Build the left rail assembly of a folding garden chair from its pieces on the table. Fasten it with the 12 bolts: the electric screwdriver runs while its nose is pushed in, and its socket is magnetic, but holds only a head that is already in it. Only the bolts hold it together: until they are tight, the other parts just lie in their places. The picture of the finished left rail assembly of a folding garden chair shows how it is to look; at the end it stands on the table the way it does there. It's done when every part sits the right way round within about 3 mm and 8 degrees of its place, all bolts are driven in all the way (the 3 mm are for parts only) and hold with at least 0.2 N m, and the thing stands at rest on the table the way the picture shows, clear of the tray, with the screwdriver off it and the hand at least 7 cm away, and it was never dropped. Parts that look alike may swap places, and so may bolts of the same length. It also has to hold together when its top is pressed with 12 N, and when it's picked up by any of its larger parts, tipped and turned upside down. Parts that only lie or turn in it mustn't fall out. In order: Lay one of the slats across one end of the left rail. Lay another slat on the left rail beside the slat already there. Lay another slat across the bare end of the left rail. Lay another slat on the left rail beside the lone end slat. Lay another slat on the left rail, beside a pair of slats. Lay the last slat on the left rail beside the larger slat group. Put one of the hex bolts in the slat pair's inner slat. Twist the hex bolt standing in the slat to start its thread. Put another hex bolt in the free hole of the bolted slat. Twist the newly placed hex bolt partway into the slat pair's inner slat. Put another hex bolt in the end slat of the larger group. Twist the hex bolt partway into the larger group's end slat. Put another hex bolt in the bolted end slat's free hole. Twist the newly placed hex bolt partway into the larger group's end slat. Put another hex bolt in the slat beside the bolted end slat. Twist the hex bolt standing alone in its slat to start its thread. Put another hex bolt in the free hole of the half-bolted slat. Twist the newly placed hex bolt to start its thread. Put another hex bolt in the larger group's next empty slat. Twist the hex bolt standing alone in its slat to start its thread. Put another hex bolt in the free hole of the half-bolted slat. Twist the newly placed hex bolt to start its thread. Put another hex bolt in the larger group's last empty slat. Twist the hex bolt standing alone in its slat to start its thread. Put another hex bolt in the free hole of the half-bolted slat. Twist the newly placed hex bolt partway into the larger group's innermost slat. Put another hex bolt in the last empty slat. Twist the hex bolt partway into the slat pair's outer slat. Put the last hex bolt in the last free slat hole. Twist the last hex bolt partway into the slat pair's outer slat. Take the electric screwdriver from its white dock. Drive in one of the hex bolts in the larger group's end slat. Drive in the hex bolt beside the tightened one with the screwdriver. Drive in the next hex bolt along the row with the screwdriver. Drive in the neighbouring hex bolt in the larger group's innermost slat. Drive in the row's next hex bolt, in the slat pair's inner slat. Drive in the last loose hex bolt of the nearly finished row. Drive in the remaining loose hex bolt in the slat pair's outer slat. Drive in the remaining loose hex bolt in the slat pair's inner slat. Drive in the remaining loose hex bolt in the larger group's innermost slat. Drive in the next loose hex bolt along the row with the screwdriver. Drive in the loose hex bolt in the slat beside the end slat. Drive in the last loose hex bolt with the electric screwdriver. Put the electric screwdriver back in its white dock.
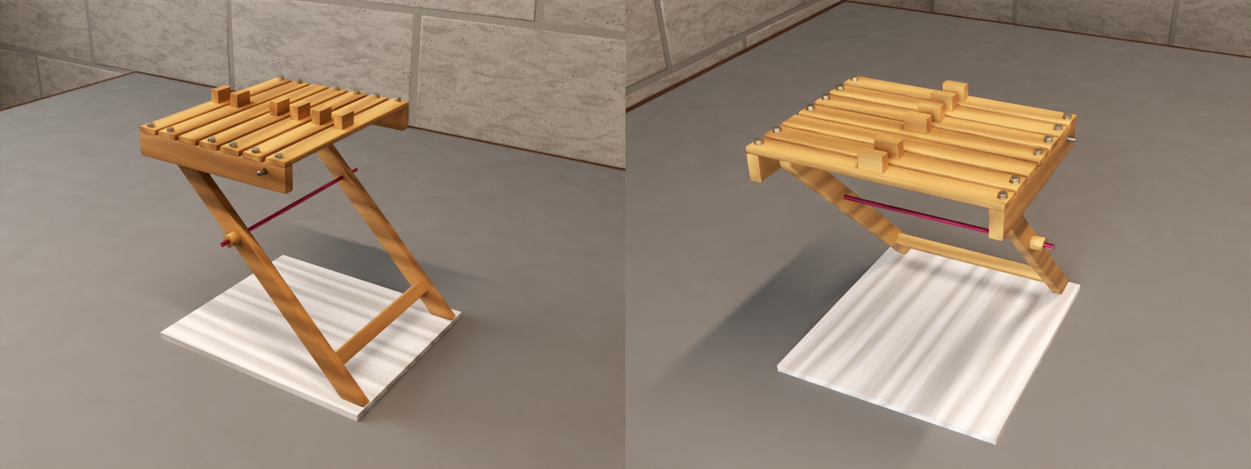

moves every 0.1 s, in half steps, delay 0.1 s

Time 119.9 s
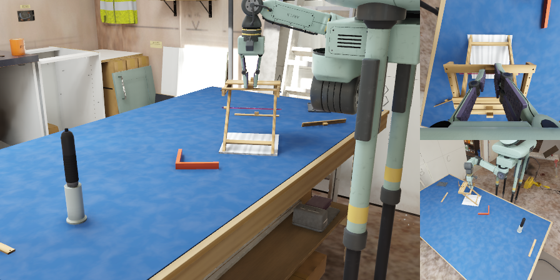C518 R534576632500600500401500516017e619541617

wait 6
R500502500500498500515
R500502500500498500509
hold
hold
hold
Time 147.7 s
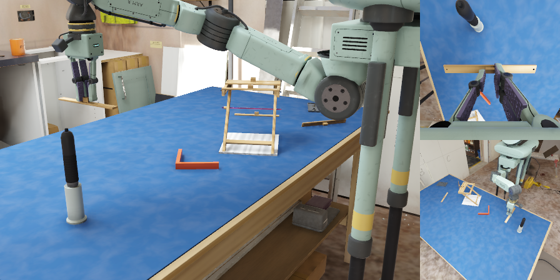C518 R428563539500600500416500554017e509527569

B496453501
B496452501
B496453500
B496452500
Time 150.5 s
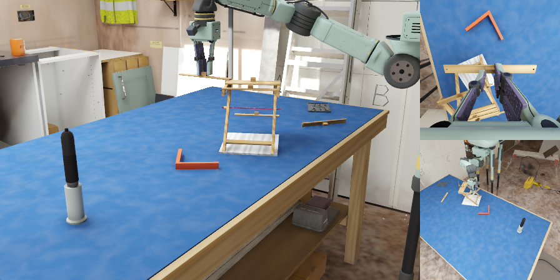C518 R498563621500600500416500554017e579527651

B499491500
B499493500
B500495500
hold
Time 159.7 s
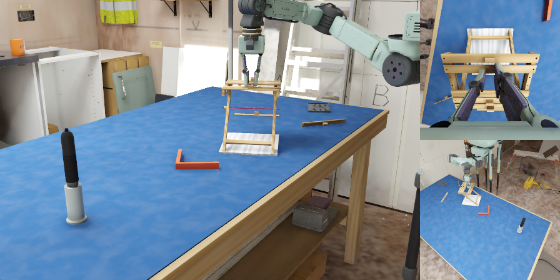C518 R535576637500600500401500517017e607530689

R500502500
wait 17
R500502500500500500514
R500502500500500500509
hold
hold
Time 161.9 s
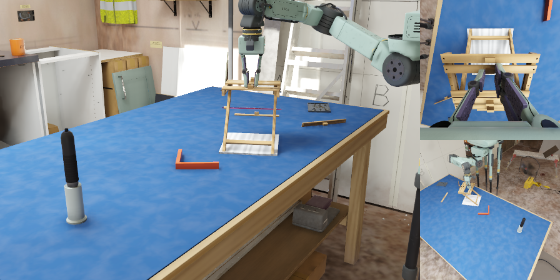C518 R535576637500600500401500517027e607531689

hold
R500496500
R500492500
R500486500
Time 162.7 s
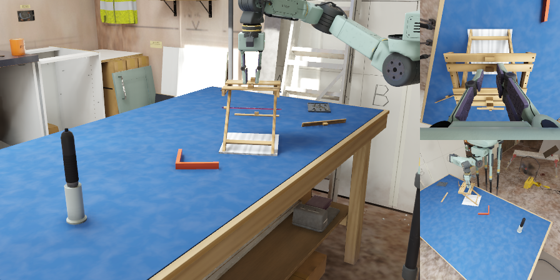C518 R534572637500600500401500517027e607529688

R500492500
hold
hold
hold
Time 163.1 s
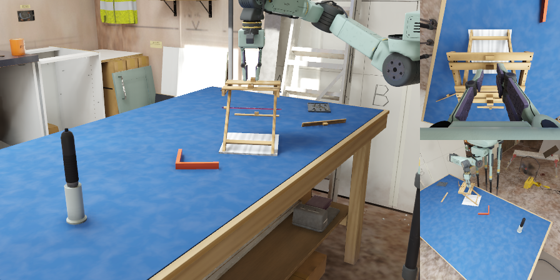C518 R534571637500600500401500517027e607528687

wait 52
R502500502
R506498506500498500500
R514496510500496500506
R532494520500494500500
R550496532500492500500
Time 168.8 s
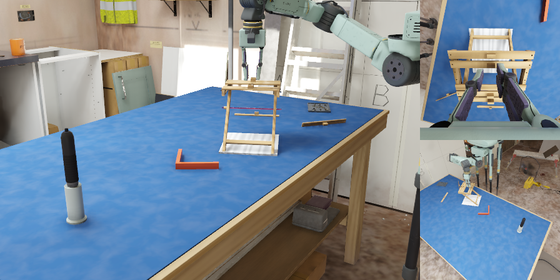C518 R537571639500600500401500515028e610528690

R570498542500490500500
R584502548500488500500
R590502550500486500500
R590498552500486498500
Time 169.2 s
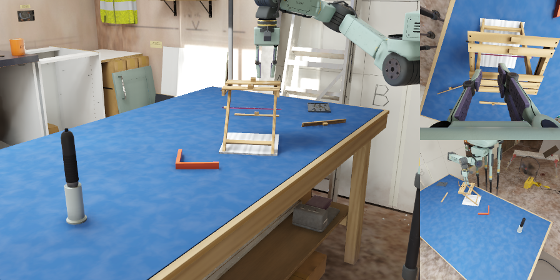C518 R552570648499600501400499507033e627530699

R588496554500486498500
R588498558498486498500
R582506556500486498500e600508519
R580516554500486496500e602506511
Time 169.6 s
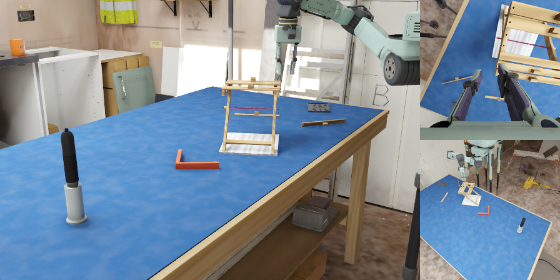C518 R571570659499600500400499497033e647534706

R576532550500488496500e602506505
R570548548500490498500e600514501
R562562540500490498500
R558572534500490500500e578544502
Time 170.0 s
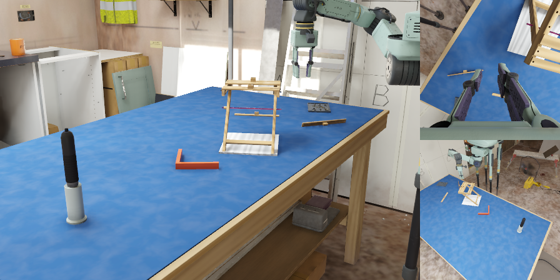C518 R584576668500600500401500489033e664536706

R558578536500490500500e586526492
R558582540500490500500e588526486
R556580540500492498500
R554578538500492498500
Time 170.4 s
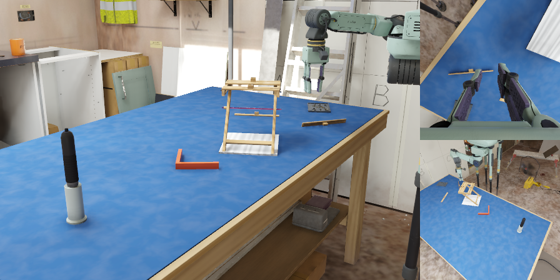C518 R597592676499600500402499481033e682543705

R556576538500492500500
R556574534500492500500
R552570530500492500500
R542562526502492500500
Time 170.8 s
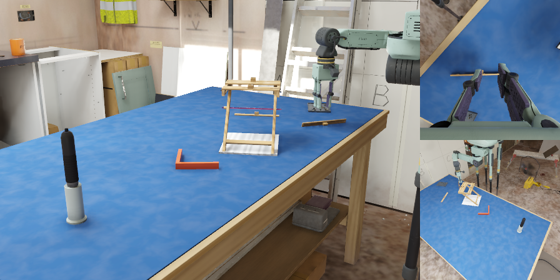C518 R609609683500600499403500476033e697556701

R530544516
R518526508
R508512504500498500500
hold
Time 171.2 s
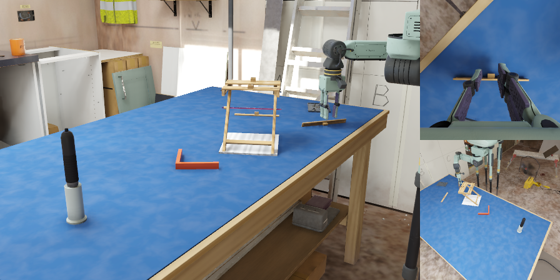C518 R616619687500600500404500472033e706562696

hold
hold
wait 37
R498502500
R494508500500502500500
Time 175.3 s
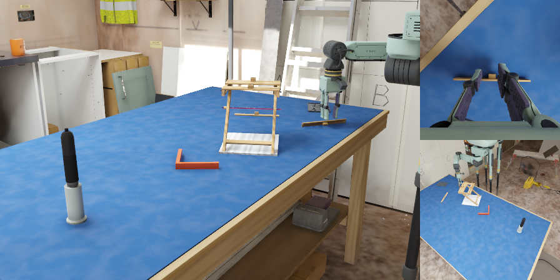C518 R616620687500600499404499471033e706562696

R492514500
R494518500500502500500
R494518500
R494518502500502500500
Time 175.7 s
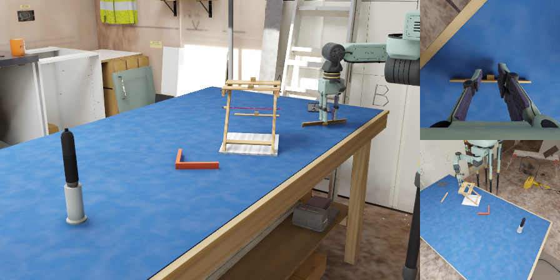C518 R614623687500600499404500473033e704564697

R496514506
R496510508
R496506512
R494502516
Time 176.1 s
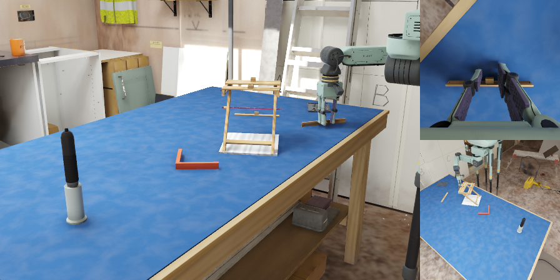C518 R613625689500600499404500473033e703565698

R494500520
R494500520
R496500518
R496500516
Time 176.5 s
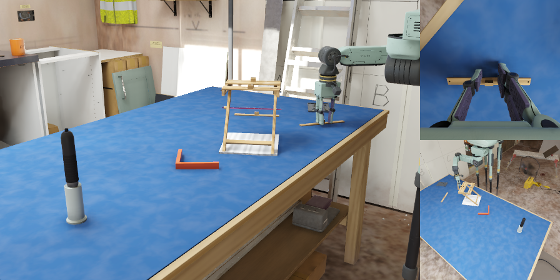C518 R612626693500600499404500473033e703565698

R496500510
R498500506
hold
R500498502
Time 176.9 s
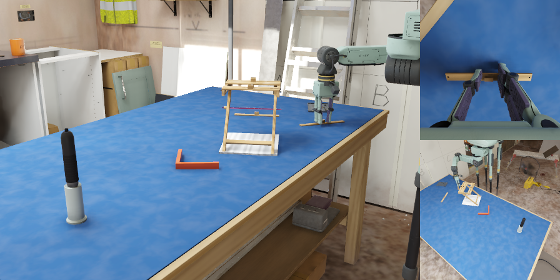C518 R612626695500600499404500473033e702565698

hold
R500500500
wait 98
R500500502
R498500506
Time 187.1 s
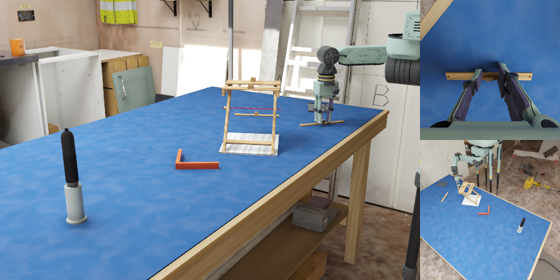C518 R612625695500600499404500473033e702564698

R496500510
R496502512
R496502514
R496502516
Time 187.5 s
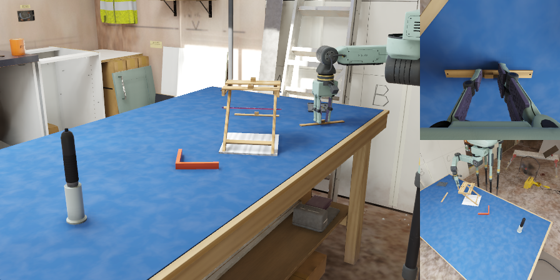C518 R611626697500600499404500473033e702564699

R498502512
R500504508
R500502504
hold
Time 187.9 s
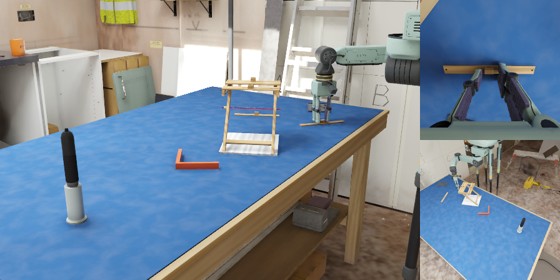C518 R611626699500600499404500473033e701565699

R500500500502500500479
R500500500
hold
hold
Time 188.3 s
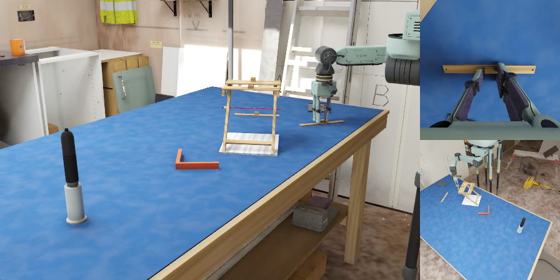C518 R611626699500600500404500473019e701564699

hold
hold
R500500500500500500493
R500500500500500500504
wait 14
R500498500
R500494500
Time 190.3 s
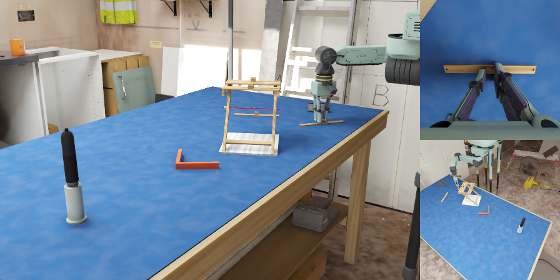C518 R611626699500600500404500473017e701564699

R500486500
R500476500
R498462498
R490448492498502500500
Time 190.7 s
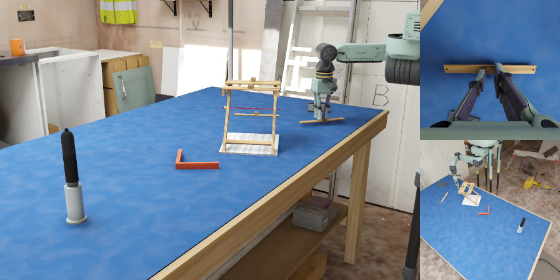C518 R611621699500600500404500473017e701562699

R482434486498504500500
R472422478500506498500
R464416472500506498500
R462414466500506500500
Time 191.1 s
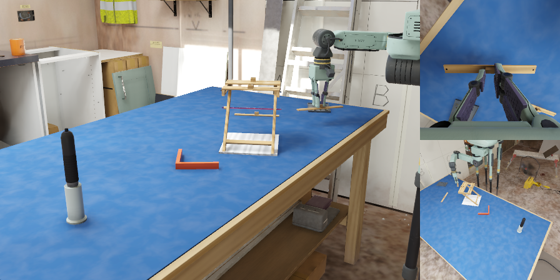C518 R605605695500600500403500477017e694553702

R460412464498506500500
R458412466498506500500
R456410468500506500500
R458408468500508500500
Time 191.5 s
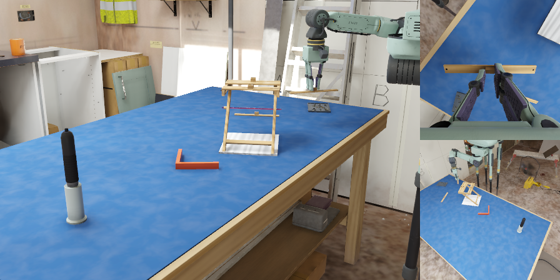C518 R596586688500600500402500481017e684541704

R456414466500508500500
R450428464498508500500
R440444458500508500500
R432466448500510500500
